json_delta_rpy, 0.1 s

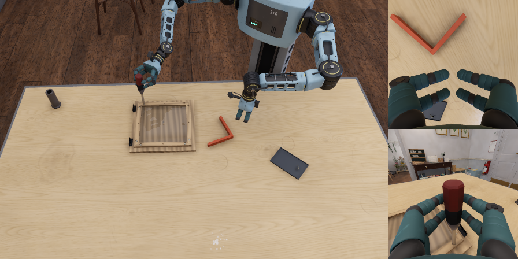R 648 -346 935, 98 9 -16, 9 -100 0, 25, tips 19 -20 131, 19 21 130, -19 21 130, -19 -20 130. L 496 136 869, 0 0 -100, -98 -20 0, 11, tips 19 13 109, 19 -14 109, -19 -13 109, -19 13 109. Base. Camera 1363 443 1995, -49 -33 -81, -57 82 1

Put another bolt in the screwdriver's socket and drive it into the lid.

{"right": {"position": {"x": 0.5, "y": 0.2, "z": 0.3}, "grip": 0.09}}
